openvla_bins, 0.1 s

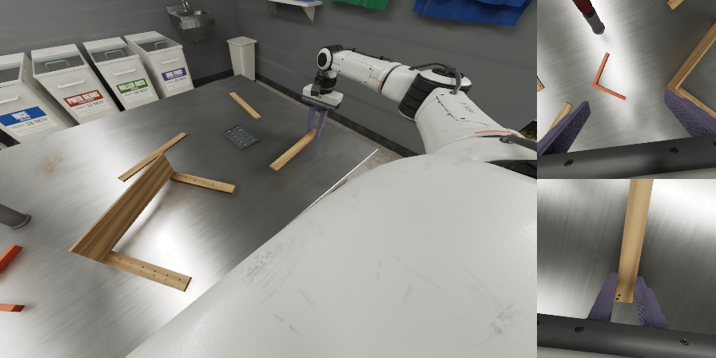R 182 -189 726, -1 66 75, -76 -49 42, 30. L -537 98 210, -10 48 87, 87 -38 31, 128. Base. Head -40 51. Camera 483, 0 -63 -78

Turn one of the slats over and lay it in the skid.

117 128 115 116 131 137 39 128 128 128 128 128 128 255 128 128 128 128 128
